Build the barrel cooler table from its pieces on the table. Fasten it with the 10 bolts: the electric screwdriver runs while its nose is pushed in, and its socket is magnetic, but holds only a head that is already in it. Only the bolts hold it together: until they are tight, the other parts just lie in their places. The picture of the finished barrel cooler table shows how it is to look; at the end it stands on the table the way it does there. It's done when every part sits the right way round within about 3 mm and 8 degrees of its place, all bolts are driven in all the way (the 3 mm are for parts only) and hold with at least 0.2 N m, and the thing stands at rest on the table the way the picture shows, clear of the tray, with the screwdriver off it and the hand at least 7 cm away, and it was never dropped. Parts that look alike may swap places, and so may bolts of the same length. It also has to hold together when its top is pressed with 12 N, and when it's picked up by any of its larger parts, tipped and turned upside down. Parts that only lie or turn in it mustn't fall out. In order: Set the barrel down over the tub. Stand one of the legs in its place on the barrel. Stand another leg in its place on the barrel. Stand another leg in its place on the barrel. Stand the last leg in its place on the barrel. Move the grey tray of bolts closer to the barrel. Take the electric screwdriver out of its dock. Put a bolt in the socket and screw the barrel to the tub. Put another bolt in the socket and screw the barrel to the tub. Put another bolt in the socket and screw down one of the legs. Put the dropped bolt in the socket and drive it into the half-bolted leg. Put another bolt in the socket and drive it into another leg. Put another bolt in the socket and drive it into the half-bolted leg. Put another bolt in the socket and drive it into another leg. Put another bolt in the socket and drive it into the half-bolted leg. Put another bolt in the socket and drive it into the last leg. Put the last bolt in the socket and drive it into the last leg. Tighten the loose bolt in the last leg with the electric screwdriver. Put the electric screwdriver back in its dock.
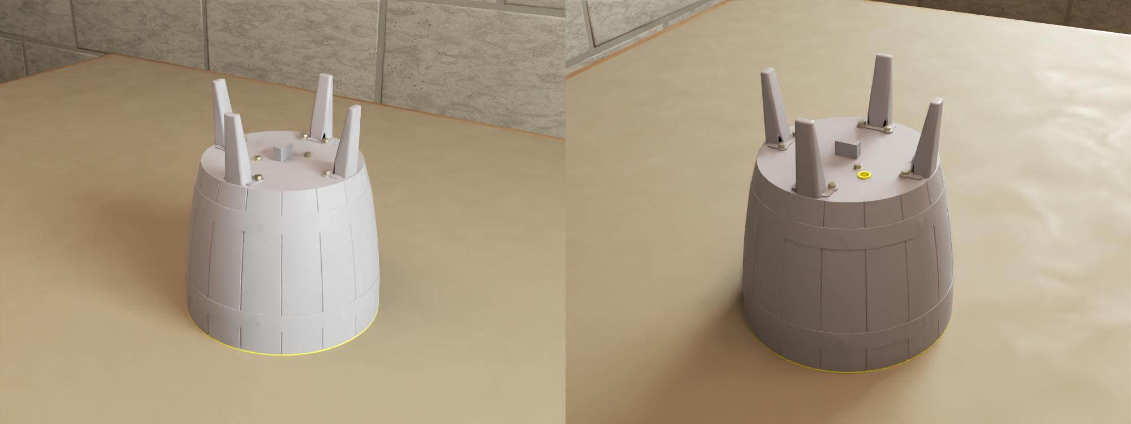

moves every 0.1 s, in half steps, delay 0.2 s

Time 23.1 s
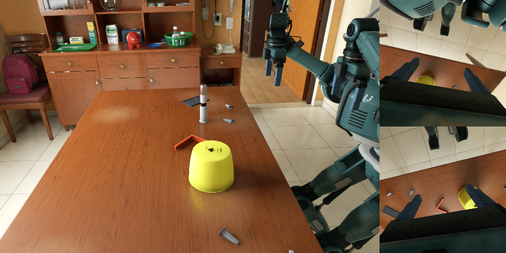C528 R576592514500600500504500400110e601571576 L617589453500600500504500400110e620569386

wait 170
R500498500 L500498500
R500488500 L500488500
R500474500e500474500 L500474500e500474500
R500460500e498456502 L500460500e500456498
R500448500e499444504 L500450500e499442496
R500442500e497438503 L500442500e497438497
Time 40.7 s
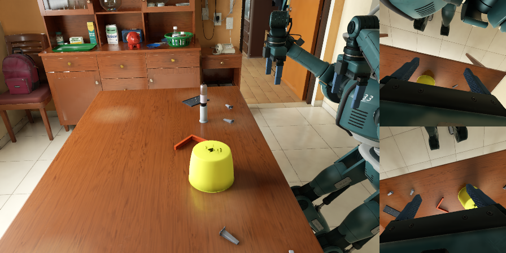C528 R576588514500600500504500400110e601566575 L617585453500600500504500400110e620564386

R500436500e497432503 L500436500e497432497
R500434500e493430504 L500434500e495428495
R500436500e491430506 L500436500e492426493
R500442498e488434509 L500442500e488430492
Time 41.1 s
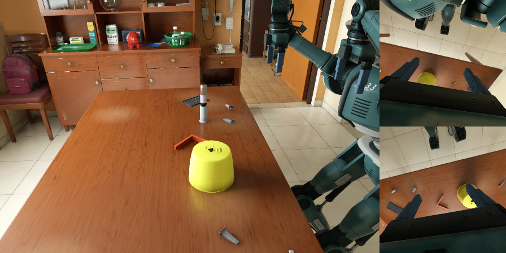C528 R576575514500600500504500400110e602554575 L617573453500600500504500400110e621552387

R500452498e484442510 L500452500e486438491
R500464500e482454512 L500464500e485448489
R500478500e484468512 L500478500e485462489
R500492500e486482511 Le488478490
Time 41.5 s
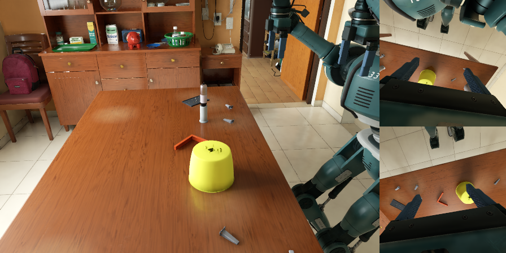C528 R576565514500600500504500400110e603545574 L617562453500600500504500400110e622543387

L500500498
hold
hold
hold
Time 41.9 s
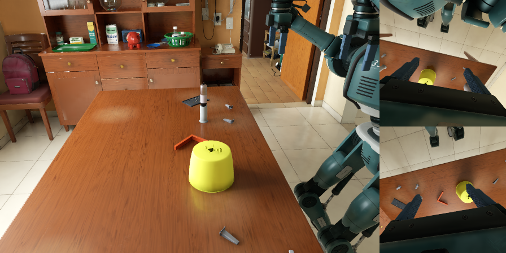C528 R576562514500600500504500400110e601541576 L617559453500600500504500400110e620539386

hold
hold
B504503500
B510509500
B517517500
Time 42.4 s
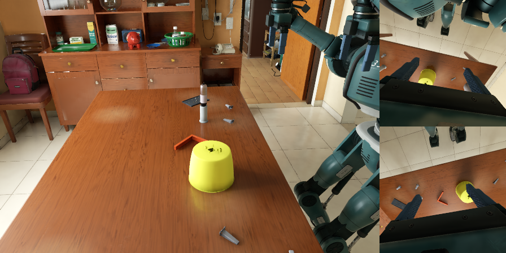C528 R576562514500600500504500400110e601541576 L617559453500600500504500400110e620539386

B524523500
B530528499
B534531499
B536534499
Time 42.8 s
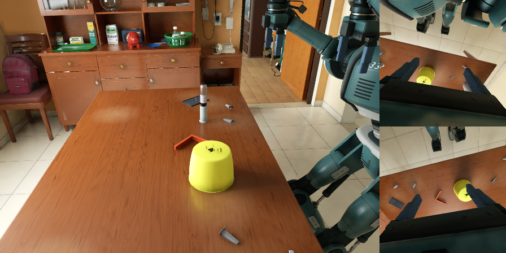C528 R570562508500600500504500400110e595541570 L611559447499600500504500400110e614539380

B537536500
B537536500
B536533499
B532530499
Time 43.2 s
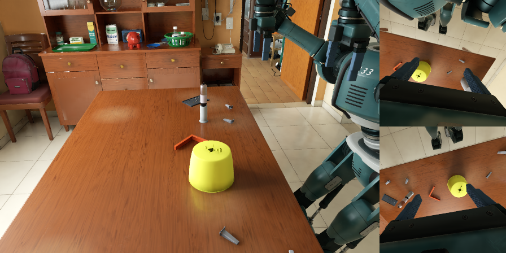C528 R554562491500600500503500400110e576541551 L594559430500600500503500400110e595539361

B528526499
B522521500
B516515500
B508508500
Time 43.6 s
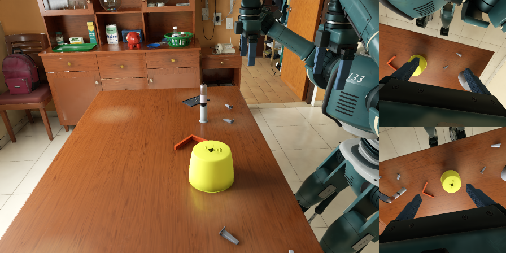C528 R541562479500600500503500400110e565541540 L581559418500600500503500400110e583539350

hold
hold
hold
hold
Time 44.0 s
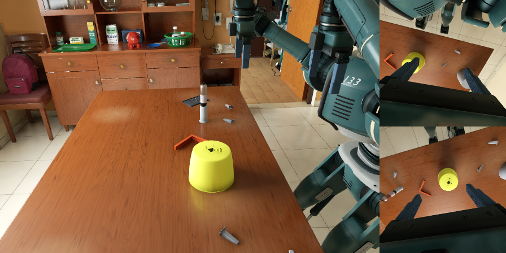C528 R538562476500600500503500400110e563541538 L578559415500600500503500400110e581539348

hold
hold
hold
hold
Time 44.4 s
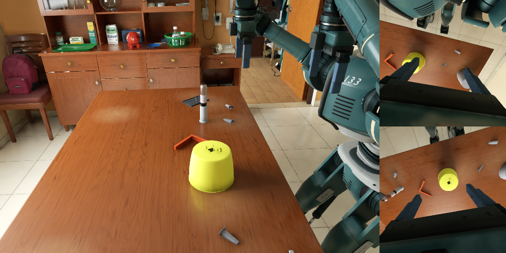C528 R538562476500600500503500400110e563541538 L578559415500600500503500400110e581539348

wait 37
L498502498500496500460
L494506493500490500460e516494490
L487510486500478500460e532488479
L480516476500462500460e543488472
L474524467500448500460
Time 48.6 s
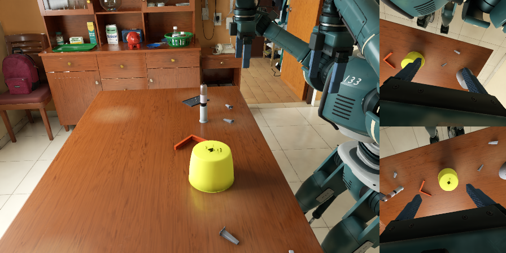C528 R538562476500600500503500400110e563541538 L578560414500600500506500400096e582538347

L469528462500442500466e528514469
L467528462500438500500
L469528462500438500500
L469528462500440500500
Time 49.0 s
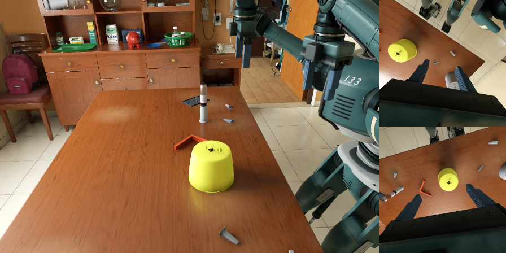C528 R538562476500600500503500400110e563541538 L572564408500600500539500408060e590539341

L467528462500440502500
L467528462498438502500e520514479
L469528462498438500500
L469526462500438500500
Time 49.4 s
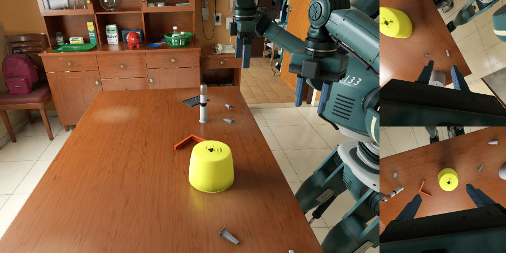C528 R538562476500600500503500400110e563541538 L565571399500600501579501439044e594544334

L467528462500440500500
L465528462500440500500
L465528462500440500500e512512489
L467526462500440500500
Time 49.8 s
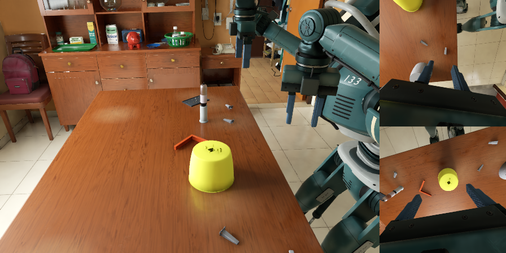C528 R538562476500600500503500400110e563541538 L559576392500600500597500474044e596547332

L467526462500438502500
L467526462498438500500
L467526462498438500500
L468526464500440500500
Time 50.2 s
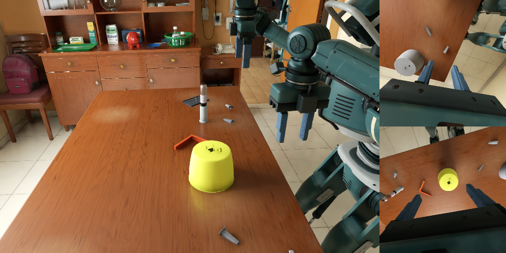C528 R538562476500600500503500400110e563541538 L551583383500600500597500524044e599551329

L470526464500440502500e507508494
L470528464500440500500
L469528462500438500500
L467530462500438500500
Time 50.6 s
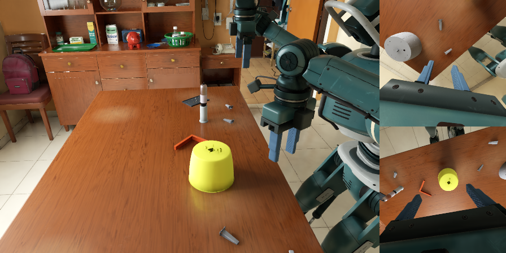C528 R538562476500600500503500400110e563541538 L545588376500600500581500559044e599552328

L467528462498440500500
L467526462498440500500
L470526464500440500500e498502500
L475524469500448502500
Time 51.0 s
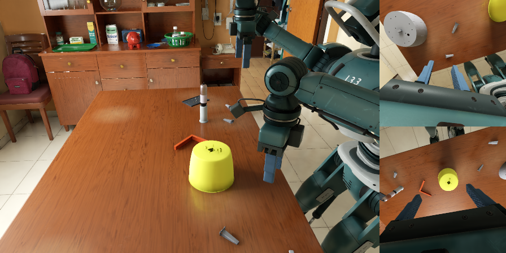C528 R538562476500600500503500400110e563541538 L537594367500600500542500591044e599555327

L484512483498470502500
hold
hold
hold
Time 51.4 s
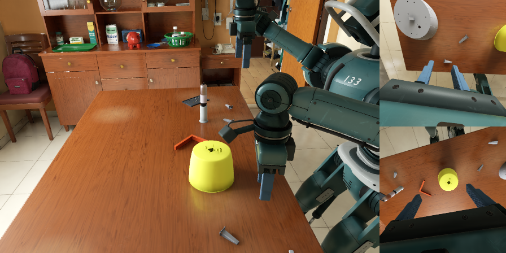C528 R538562476500600500503500400110e563541538 L533598362500600500513500599044e599555327

hold
L500500500500500500500
L489510488500480500500
L476522472500456500500
L467528462500442500500
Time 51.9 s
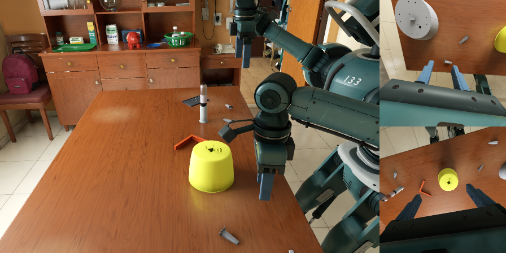C528 R538562476500600500503500400110e563541538 L533598362500600500512500599044e598555327

L467528460500440500500
L469528462500438500500
L471528461500438500500e489500504
L469528462500440500500
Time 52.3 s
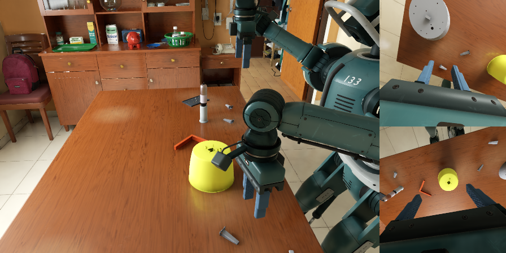C528 R538562476500600500503500400110e563541538 L526604354500600500471500596044e596557328

L467526462500440502500
L465528462498438502500
L465526462498438500500
L466526464500440500500
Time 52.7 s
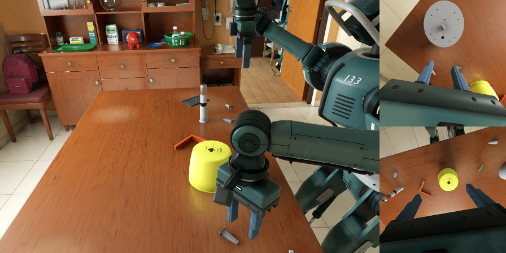C528 R538562476500600500503500400110e563541538 L520610346500600500432500573044e593557329

L467528462500440500500
L468528464500440500500
L470526466498444500500
L475522471498452500500
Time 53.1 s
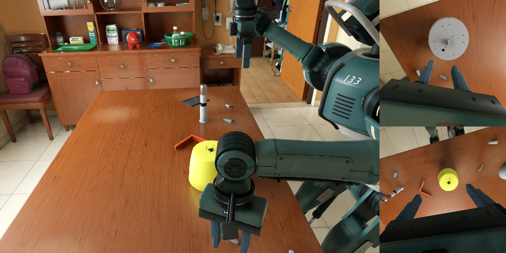C528 R538562476500600500503500400110e563541538 L512615338500600500407500537044e588559332

L480516474500462502500
L486512483500474502500e486500511
L491508488500484500500
L495502495498492500500
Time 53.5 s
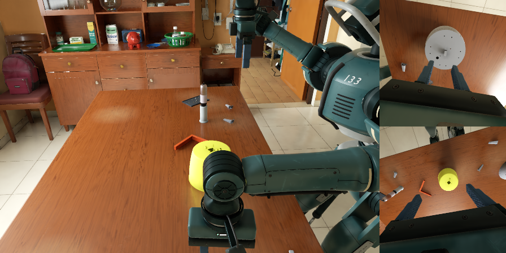C528 R538562476500600500503500400110e563541538 L508620332500600500400500505044e583561335

L498500498
hold
hold
hold
